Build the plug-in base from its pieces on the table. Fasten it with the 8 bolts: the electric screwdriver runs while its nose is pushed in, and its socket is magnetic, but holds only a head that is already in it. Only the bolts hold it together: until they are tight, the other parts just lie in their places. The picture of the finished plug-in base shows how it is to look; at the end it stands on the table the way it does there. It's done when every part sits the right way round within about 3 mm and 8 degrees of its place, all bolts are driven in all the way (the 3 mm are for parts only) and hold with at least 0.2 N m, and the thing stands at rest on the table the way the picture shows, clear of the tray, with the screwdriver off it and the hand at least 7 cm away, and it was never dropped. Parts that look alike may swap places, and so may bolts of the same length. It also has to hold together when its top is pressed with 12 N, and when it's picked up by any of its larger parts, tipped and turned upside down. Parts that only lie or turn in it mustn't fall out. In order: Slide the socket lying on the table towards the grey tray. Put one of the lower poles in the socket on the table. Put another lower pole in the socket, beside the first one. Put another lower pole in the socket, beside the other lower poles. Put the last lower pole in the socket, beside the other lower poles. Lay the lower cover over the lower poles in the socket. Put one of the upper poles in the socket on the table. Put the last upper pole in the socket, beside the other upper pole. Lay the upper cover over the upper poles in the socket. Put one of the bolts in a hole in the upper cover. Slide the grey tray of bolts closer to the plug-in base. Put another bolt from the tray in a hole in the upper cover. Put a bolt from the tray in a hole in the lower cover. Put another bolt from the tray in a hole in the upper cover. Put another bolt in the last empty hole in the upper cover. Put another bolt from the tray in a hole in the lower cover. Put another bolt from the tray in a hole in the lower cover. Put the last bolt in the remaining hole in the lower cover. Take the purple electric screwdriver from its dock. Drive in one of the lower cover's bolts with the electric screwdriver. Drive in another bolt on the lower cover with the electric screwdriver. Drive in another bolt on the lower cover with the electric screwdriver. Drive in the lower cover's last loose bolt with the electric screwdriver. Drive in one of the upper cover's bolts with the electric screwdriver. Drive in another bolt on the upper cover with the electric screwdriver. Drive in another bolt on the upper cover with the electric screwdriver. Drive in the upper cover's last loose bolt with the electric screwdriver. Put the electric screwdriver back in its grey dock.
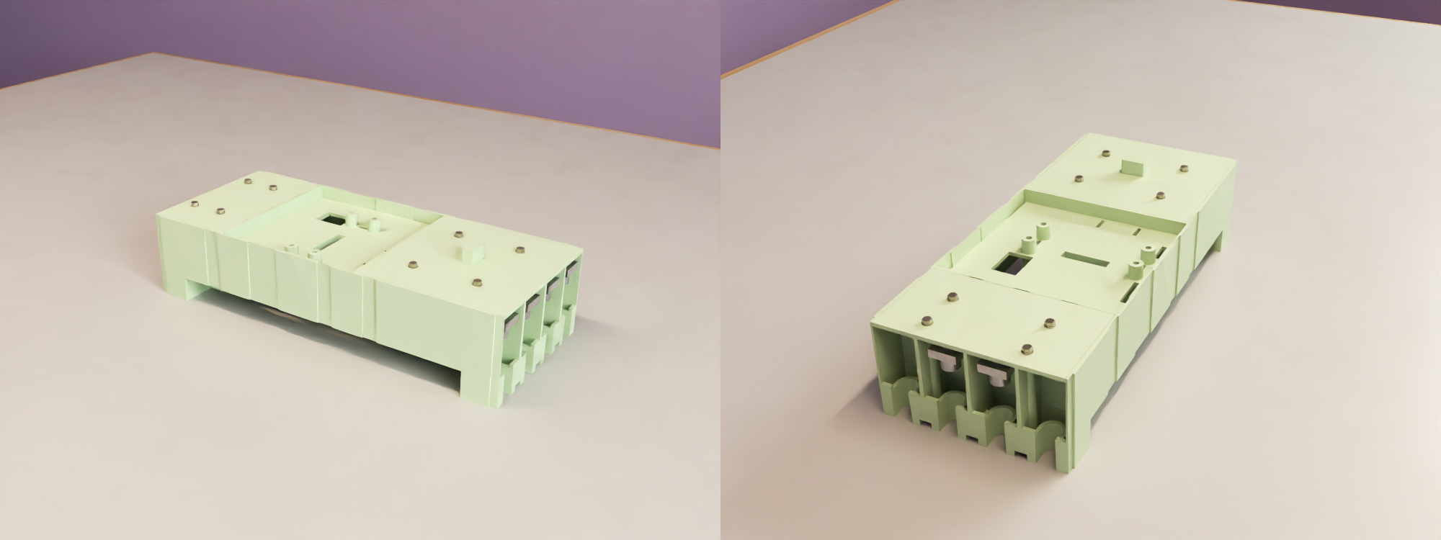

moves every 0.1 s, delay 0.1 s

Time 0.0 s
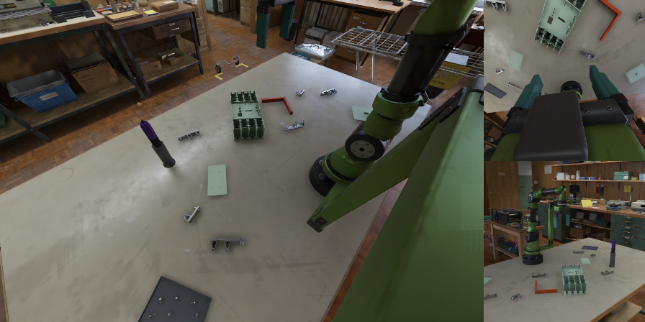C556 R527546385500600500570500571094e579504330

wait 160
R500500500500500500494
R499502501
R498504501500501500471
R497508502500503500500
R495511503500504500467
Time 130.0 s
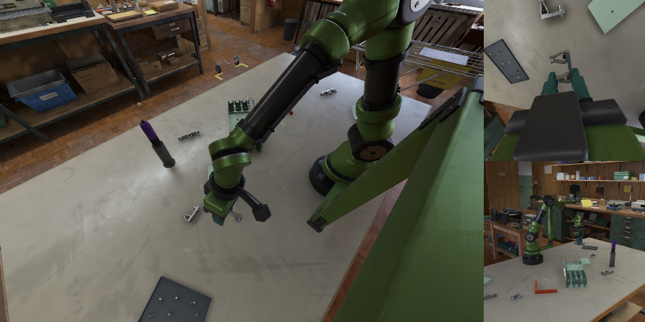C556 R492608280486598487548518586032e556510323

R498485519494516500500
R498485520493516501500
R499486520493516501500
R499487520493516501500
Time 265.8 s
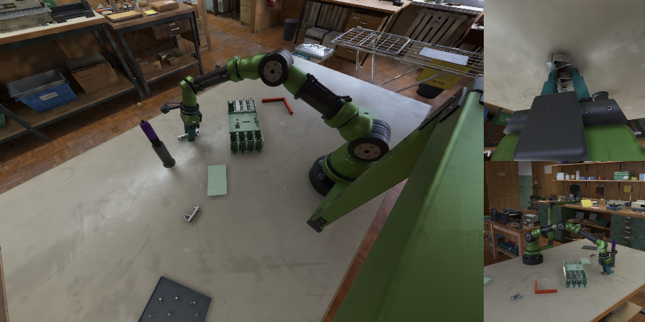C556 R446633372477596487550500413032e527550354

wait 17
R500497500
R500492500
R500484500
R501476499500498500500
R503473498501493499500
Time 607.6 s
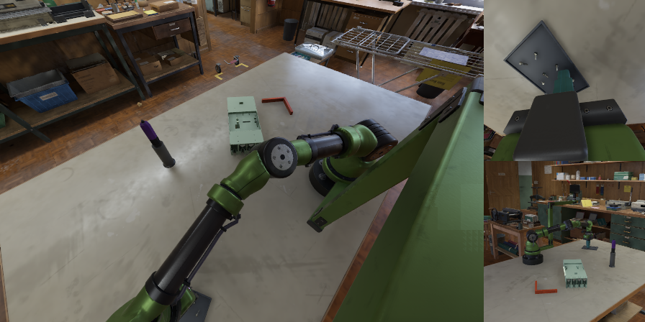C556 R469632232500600500569500572000e519563292

R495500498
R496500499e499510497
R496500500
hold
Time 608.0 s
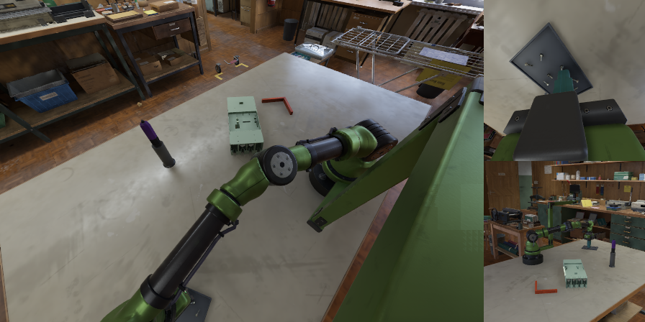C556 R467632232500600500569500572000e519566289

hold
hold
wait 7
R500498500
R499495500500500500514
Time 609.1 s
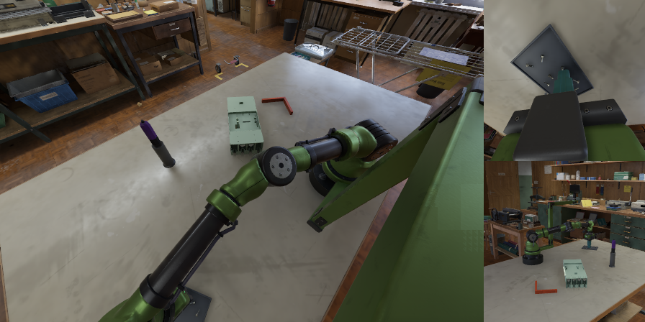C556 R467632232500600500569500572000e519567289

R498491502500500500509
R497489504500500500513
R496490504
R497493504
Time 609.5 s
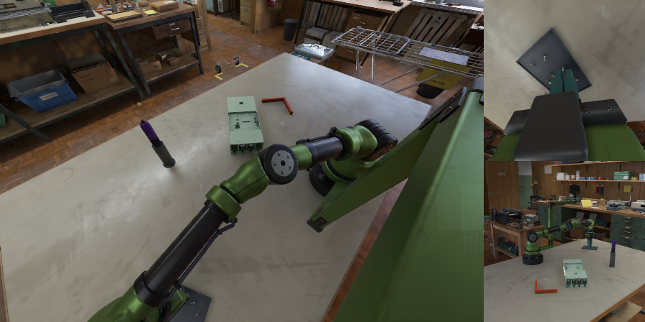C556 R466628233499600500569500572012e519565289

hold
R499499501
hold
hold
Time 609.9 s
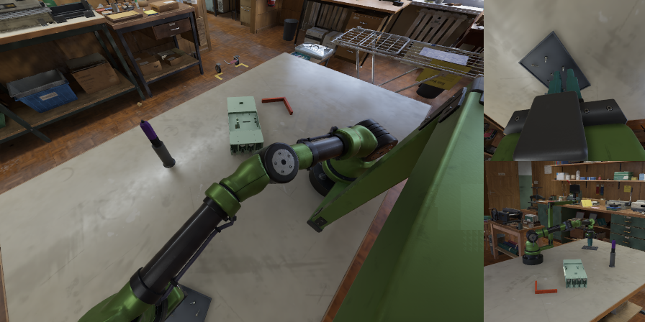C556 R465626233500600500569500572013e519565290

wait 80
R501498500499499500497
R504494501498497500507
R509487502496494501490e494487525
R514479503494491501500
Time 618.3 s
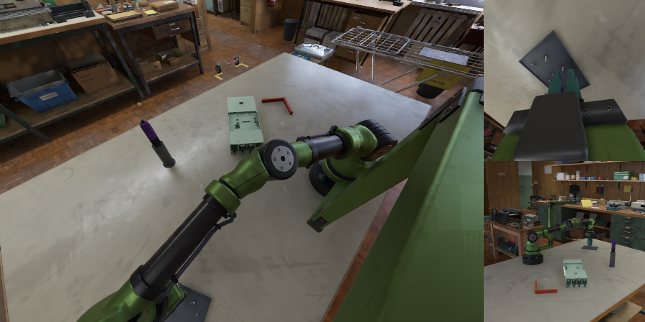C556 R466625234499600499568501573013e519563292

R517475505492488502500
R518477506492486502500
R517482506494485502500
R515487504496485502492
